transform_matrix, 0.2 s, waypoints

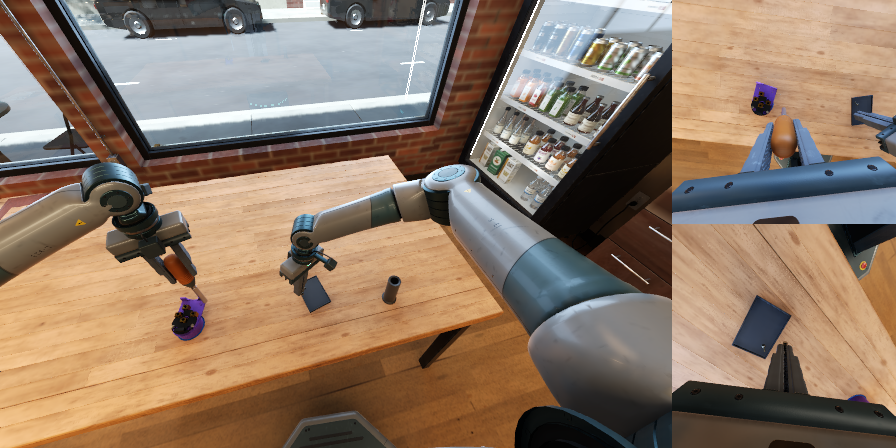R 539 58 63, -6 18 -98, -69 70 17, 3. L 507 318 260, 0 1 -100, 38 -93 0, 34. Base. Camera 137 -8 780, 68 -9 -73, -13 -99 0
right matrix: -0.719 -0.692 -0.056 0.539 -0.690 0.702 0.176 0.058 -0.083 0.165 -0.983 0.063; gripper: 0.003
left matrix: 0.925 0.379 0.004 0.507 0.379 -0.925 0.006 0.318 0.006 -0.004 -1.000 0.260; gripper: 0.034
base: 0.000 0.000 0.000

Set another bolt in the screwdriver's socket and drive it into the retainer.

right matrix: -0.932 -0.348 -0.106 0.535 -0.360 0.843 0.399 0.099 -0.049 0.410 -0.911 0.068; gripper: 0.000
left matrix: 0.925 0.379 0.006 0.512 0.379 -0.925 0.001 0.300 0.006 0.001 -1.000 0.265; gripper: 0.024
